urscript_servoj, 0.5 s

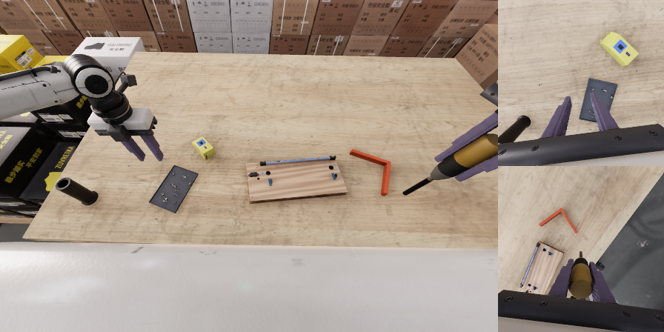R joints -1 116 1 123 113 -76 96, 336 -385 277, 0 1 -100, -91 -41 -1, 34. L joints 80 57 -94 99 83 -79 -136, 461 298 109, 0 0 -100, 1 -100 0, 44. Torso joints 397. Base. Camera 138 1 590, 52 1 -86, 1 -100 0
servoj([-0.0125, 2.0219, 0.0248, 2.1390, 1.9663, -1.3342, 1.6771]) # right
rq_move(187) # right
servoj([1.3955, 0.9863, -1.6332, 1.7336, 1.4441, -1.3775, -2.3663]) # left
rq_move(168) # left
set_torso([0.397])
set_base([0.000, 0.000, 0.0000])

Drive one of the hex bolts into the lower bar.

servoj([0.1134, 1.7107, -0.0040, 2.1078, 1.7496, -1.5915, 1.7598]) # right
rq_move(207) # right
servoj([1.3925, 0.9861, -1.6346, 1.7336, 1.4411, -1.3745, -2.3657]) # left
set_torso([0.398])
set_base([0.000, 0.000, 0.0001])
